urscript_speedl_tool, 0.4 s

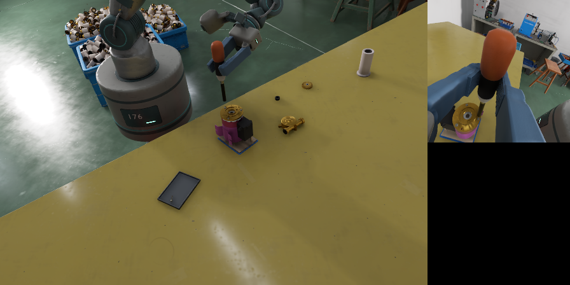R -68 518 817, -68 33 -66, -70 0 72, 28. Base. Camera 781, -9 71 70, 99 13 0

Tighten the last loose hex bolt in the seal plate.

speedl(in_tool([-0.006, -0.099, -0.053, 0.00, 0.00, 0.00]), a=5)
rq_move(255)
set_base([0.000, 0.000, 0.000])
